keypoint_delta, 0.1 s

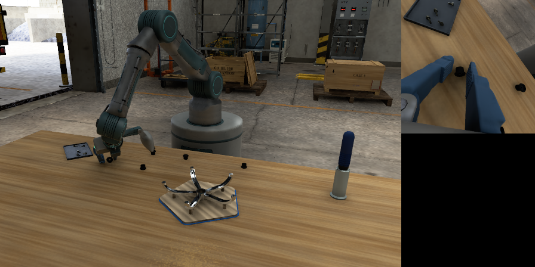R -326 486 1097, -23 70 68, 90 -11 42, 31. Base. Camera 1265, 0 34 94, 100 -1 0

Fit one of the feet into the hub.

R500500499528497514472504488 B500500500
